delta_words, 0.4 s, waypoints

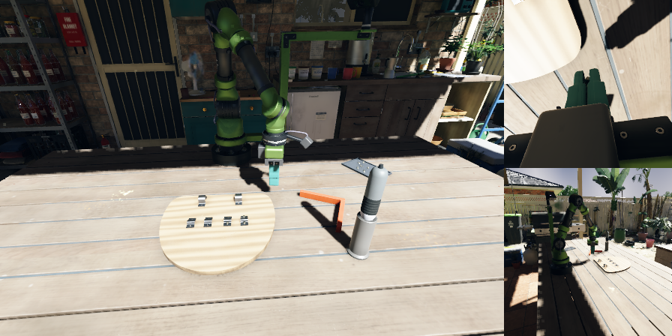R 60 360 602, 1 100 0, 12 0 99, 6. Camera 422, -1 47 88, 100 2 0

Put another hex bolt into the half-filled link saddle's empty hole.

R left 93 near 39 cw 8 close 1
